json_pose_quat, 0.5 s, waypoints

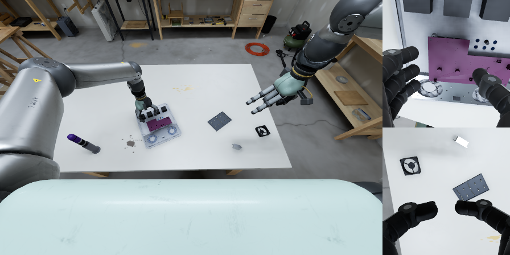R 459 -336 357, 0 0 -100, -18 98 0, 18, tips 0 -19 129, 23 99 132, 0 17 130, -23 103 129. L 591 270 93, -13 -1 -99, 44 -90 -5, 64, tips 0 42 145, 23 -40 146, 0 -40 147, -23 -40 146. Base. Head 0 60. Camera 122 -1 764, 50 0 -87, 0 -100 0
{"right": {"position": [0.459, -0.336, 0.357], "rotation": [0.001, 0.090, -0.996, 0.000], "gripper": 0.018, "thumb": [0.000, -0.019, 0.129], "index": [0.023, 0.099, 0.132], "middle": [0.000, 0.017, 0.130], "ring": [-0.023, 0.103, 0.129]}, "left": {"position": [0.591, 0.270, 0.093], "rotation": [0.010, -0.972, -0.225, 0.065], "gripper": 0.064, "thumb": [0.000, 0.042, 0.145], "index": [0.023, -0.040, 0.146], "middle": [0.000, -0.040, 0.147], "ring": [-0.023, -0.040, 0.146]}, "base": [0.000, 0.000, 0.000], "head": [-0.002, 1.049]}

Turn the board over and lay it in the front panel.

{"right": {"index": [0.023, 0.103, 0.129], "middle": [0.000, 0.018, 0.130]}, "left": {"position": [0.585, 0.272, 0.038], "rotation": [-0.006, -0.971, -0.236, 0.042], "middle": [0.000, -0.041, 0.147]}}
